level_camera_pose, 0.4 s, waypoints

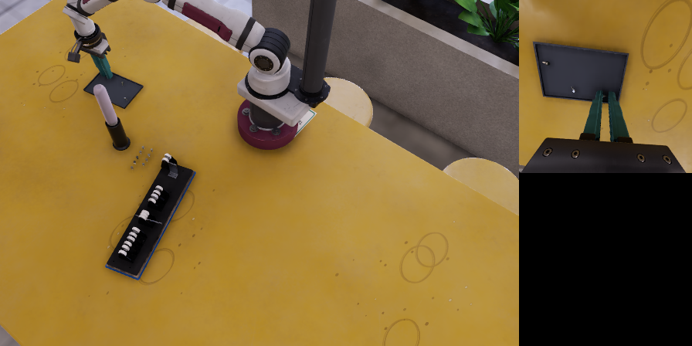R -456 1100 1017, 3 100 4, -90 1 44, 10. Camera 1875, 0 85 52, 100 0 0
R386775504503600504410501544010

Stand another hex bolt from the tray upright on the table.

R386772501503600504411501545006
